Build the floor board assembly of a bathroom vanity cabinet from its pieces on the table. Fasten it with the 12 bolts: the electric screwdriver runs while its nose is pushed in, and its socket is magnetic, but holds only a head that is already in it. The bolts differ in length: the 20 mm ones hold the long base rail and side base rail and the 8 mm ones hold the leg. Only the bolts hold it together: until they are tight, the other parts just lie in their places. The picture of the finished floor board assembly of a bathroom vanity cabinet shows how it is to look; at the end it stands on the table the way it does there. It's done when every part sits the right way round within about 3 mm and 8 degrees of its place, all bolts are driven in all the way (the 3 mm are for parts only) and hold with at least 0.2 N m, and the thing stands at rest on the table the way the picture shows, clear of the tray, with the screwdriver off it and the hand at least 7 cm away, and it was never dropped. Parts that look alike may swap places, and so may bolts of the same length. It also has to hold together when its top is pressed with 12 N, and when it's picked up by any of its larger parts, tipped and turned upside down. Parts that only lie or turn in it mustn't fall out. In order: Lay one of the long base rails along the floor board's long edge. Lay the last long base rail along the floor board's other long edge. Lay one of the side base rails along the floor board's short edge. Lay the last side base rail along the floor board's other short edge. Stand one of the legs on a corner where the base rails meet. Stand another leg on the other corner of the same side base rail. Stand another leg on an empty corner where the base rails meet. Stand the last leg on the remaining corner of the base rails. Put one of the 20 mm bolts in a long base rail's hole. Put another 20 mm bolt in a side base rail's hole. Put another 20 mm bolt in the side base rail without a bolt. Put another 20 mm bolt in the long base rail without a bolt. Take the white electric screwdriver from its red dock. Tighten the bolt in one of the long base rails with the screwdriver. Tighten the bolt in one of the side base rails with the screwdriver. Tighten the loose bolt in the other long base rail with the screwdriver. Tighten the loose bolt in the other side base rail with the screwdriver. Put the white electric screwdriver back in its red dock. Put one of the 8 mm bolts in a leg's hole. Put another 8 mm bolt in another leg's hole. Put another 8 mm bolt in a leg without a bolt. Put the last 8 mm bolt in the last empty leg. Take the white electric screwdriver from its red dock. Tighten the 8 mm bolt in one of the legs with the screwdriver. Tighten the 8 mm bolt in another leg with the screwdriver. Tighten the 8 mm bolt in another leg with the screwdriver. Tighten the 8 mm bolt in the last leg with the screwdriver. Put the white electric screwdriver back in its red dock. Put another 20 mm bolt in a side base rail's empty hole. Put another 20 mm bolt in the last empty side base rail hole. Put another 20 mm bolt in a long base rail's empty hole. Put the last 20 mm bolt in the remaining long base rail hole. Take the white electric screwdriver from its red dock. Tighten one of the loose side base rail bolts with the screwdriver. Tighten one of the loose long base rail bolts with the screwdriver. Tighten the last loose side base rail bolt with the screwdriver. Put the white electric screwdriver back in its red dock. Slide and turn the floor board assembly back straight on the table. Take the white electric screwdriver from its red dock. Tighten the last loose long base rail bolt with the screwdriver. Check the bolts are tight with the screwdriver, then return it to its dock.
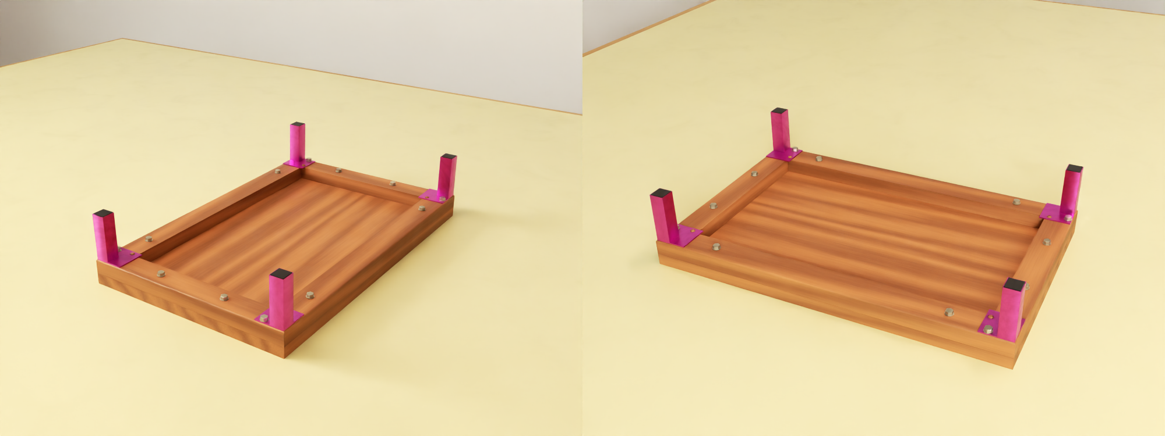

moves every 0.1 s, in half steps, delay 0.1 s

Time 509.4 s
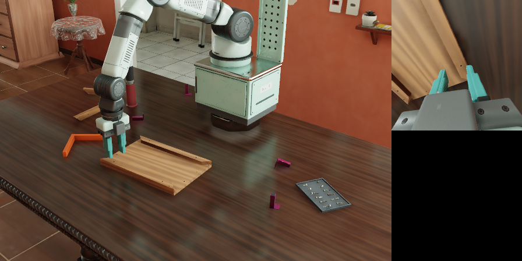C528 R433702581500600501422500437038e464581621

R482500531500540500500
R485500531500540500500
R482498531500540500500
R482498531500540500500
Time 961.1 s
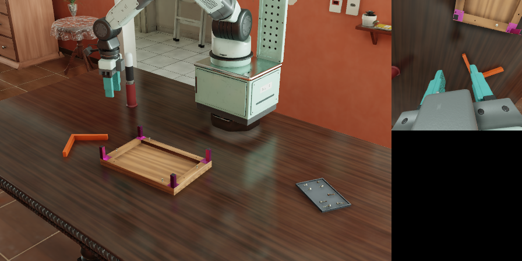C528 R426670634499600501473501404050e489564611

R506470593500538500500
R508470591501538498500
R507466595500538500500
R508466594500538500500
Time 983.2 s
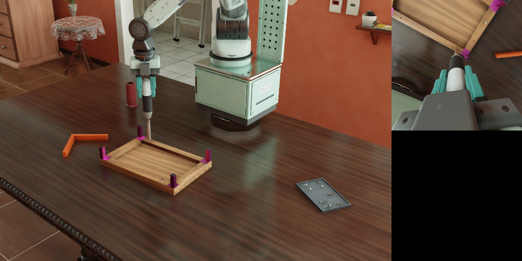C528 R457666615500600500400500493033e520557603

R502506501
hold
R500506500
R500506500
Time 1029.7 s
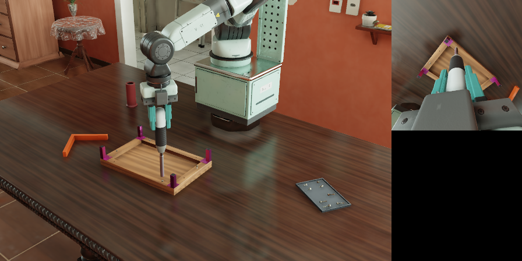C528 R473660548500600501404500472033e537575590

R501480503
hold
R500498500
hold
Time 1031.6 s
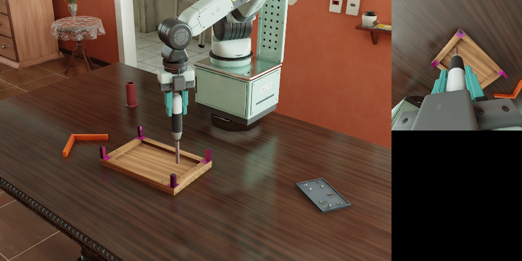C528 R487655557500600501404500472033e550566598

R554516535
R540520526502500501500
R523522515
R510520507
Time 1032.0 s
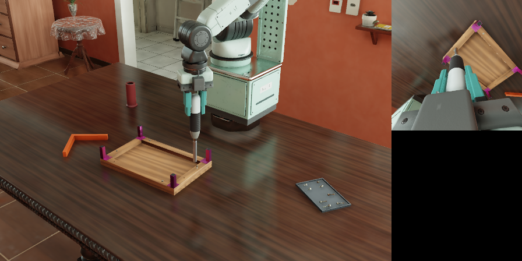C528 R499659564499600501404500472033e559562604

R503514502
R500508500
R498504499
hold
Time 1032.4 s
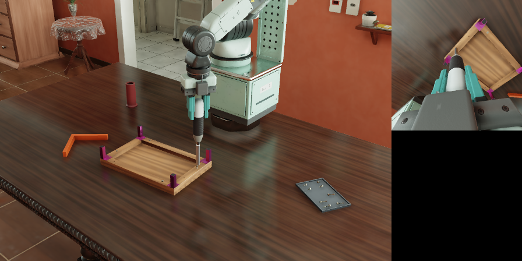C528 R500663565499600501404499472033e560564603

hold
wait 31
R499500504
R499500509
R498500511
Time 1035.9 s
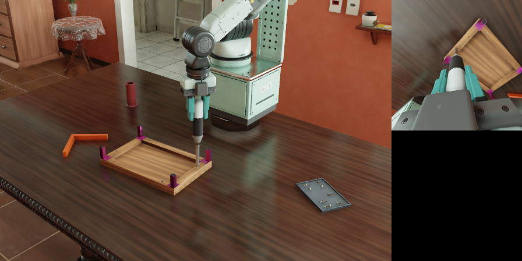C528 R500663565499600501404499472033e559564603

R498502511
hold
hold
hold
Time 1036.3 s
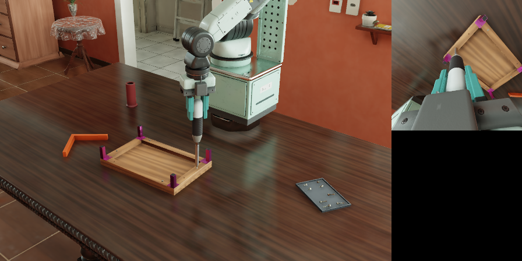C528 R499664567499600501404499472033e559563603

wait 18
R500502500
R500504500
R500506500
R500506500
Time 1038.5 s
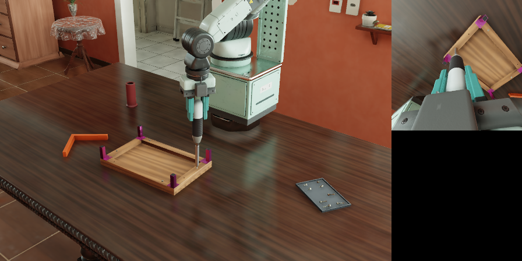C528 R499665567499600501404500472033e559563603

R500506500
R500508500
hold
hold
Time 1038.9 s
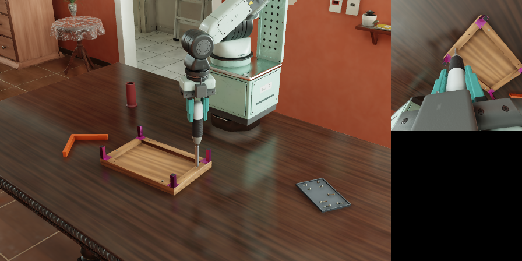C528 R499665567499600501404500472033e559564602

R500506500
hold
R503506499
hold
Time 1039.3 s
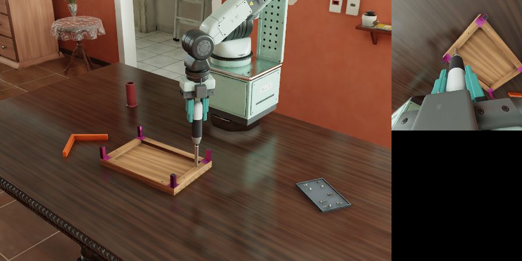C528 R499665567499600503404500472033e559564602

R499506497
hold
hold
R500506500
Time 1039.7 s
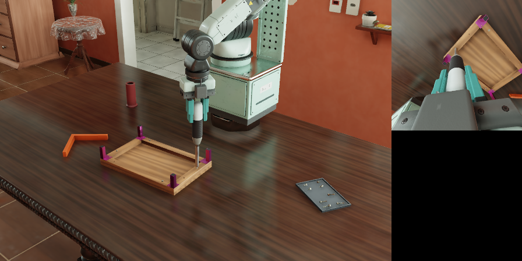C528 R499666567499600501404500472033e559564602

hold
R500506500
R500506500
R500508500
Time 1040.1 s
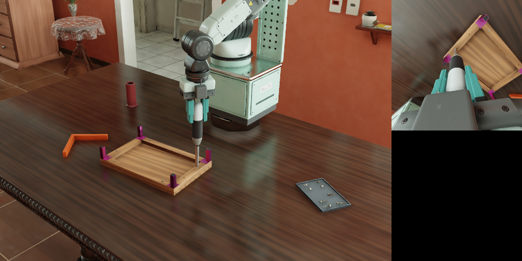C528 R499666567499600501404500472033e559564602

hold
hold
hold
R500506500
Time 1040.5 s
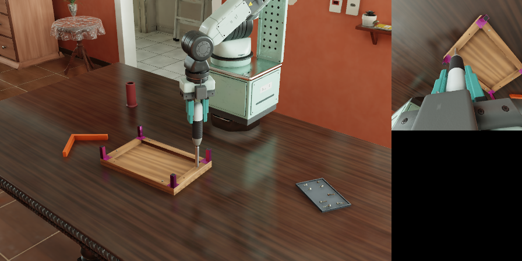C528 R499666567499600502404500472033e559565602

R500508500
hold
hold
hold
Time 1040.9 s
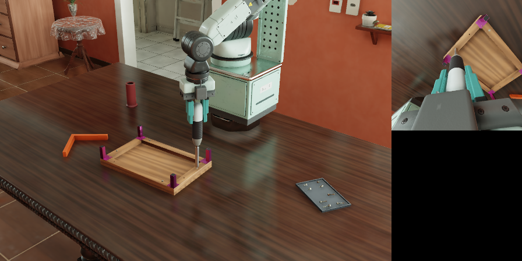C528 R499667567499600502404500472033e559565602

hold
R500508500
hold
hold
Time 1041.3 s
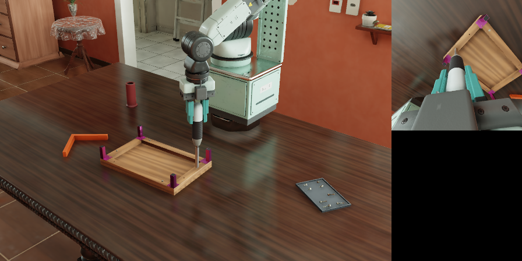C528 R499667567499600502404500472033e559565602

hold
hold
hold
R500508500
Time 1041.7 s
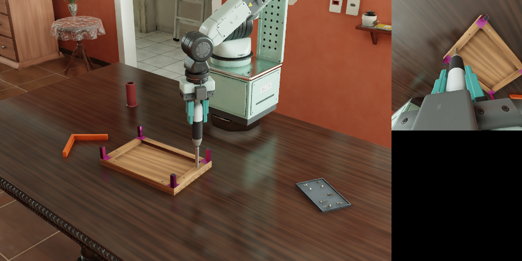C528 R499667567499600502404500472033e559565602

hold
hold
hold
hold
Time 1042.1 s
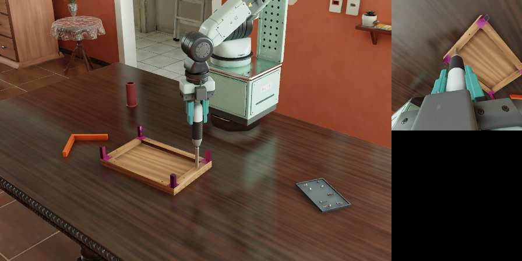C528 R499667567499600502404500472033e559565601

hold
hold
R500508500
hold
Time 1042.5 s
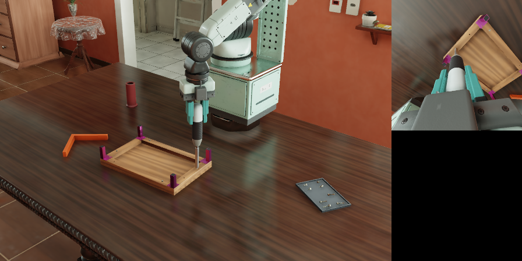C528 R499667567499600502404500472033e559565601

hold
hold
hold
hold
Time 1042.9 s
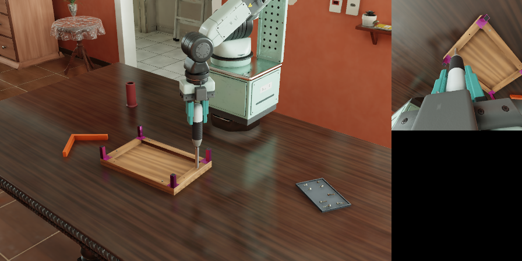C528 R499667567499600502404500472033e558565601

hold
R500508500
hold
hold
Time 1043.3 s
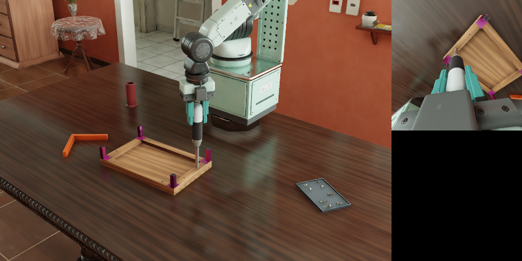C528 R499668567499600502404500472033e558565601

hold
hold
hold
R500508500
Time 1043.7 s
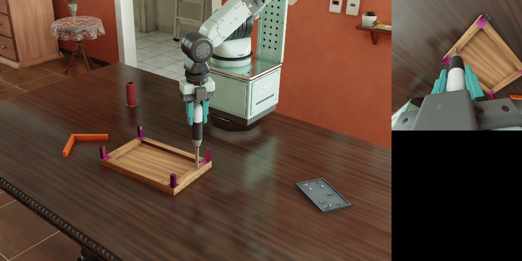C528 R499668567499600502404500472033e558565601

hold
hold
hold
hold
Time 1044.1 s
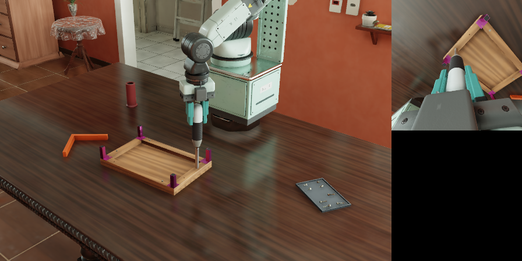C528 R499668567500600502404500472033e558565601

hold
hold
R500508500
hold
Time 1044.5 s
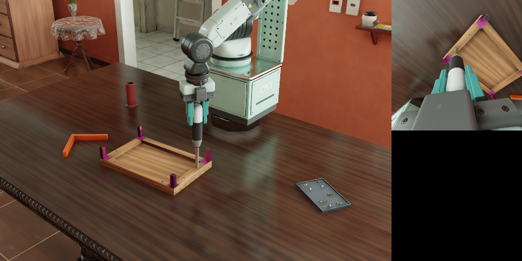C528 R499668567500600502404500472033e558565601

hold
hold
hold
hold
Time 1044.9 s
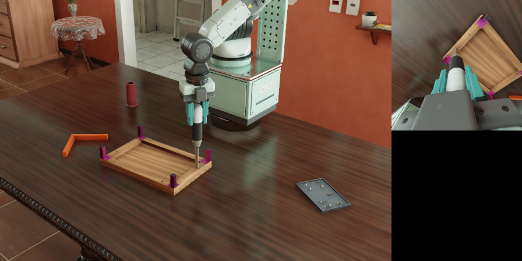C528 R499668567500600502404500471033e558565601

hold
hold
hold
hold
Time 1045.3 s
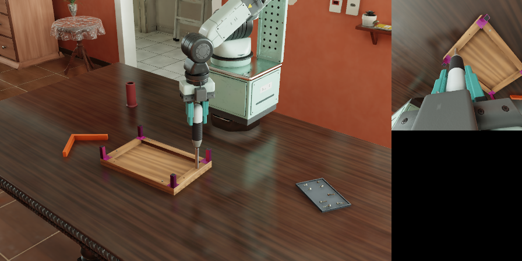C528 R499668567499600502404500472033e558565601

Re489492502
hold
R500504500499496502500
R502490501499490502500
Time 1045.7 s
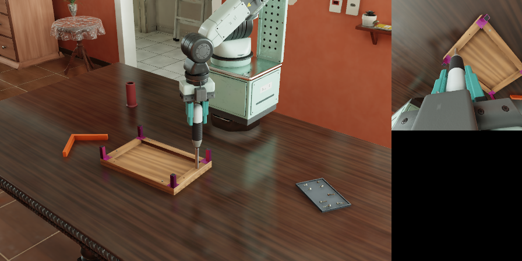C528 R499668567500600502404500471033e557564602

R503450499499490502500
R503418499500492500500
R498420499
R497454501
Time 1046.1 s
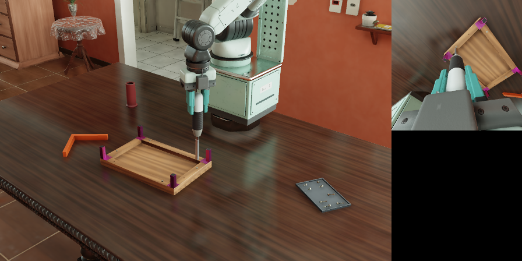C528 R500657567499600501406500465033e558559606

R499480502
hold
hold
R498498499
hold
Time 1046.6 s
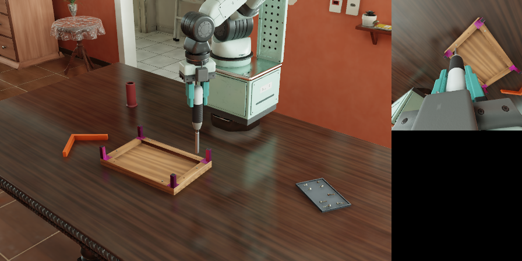C528 R499653567499600502406500465033e558557609

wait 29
R496496502
R485494505
R468494513
R451492520
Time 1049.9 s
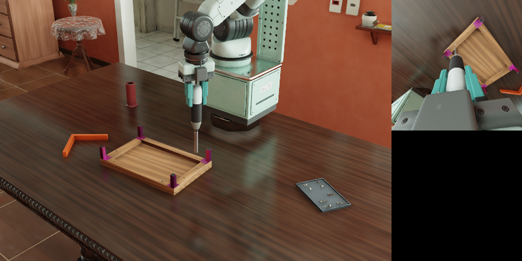C528 R498653568499600502406500465033e557556609

R432490532
R417488539
R411488545
R411488549
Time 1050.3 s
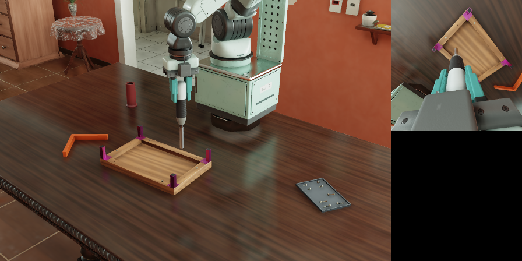C528 R485651573499600502406500465033e549555607

R415488554
R416486560
R418486563
R421486566
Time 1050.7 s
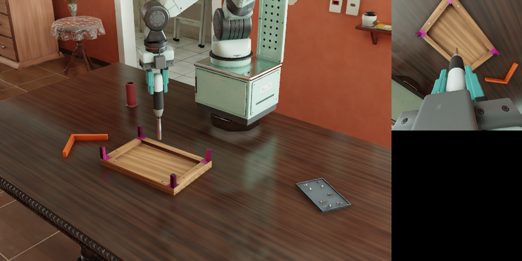C528 R467649585499600502406500465033e536554606

R427486567499502502500
R430486571
R434486576500500500500
R435486582
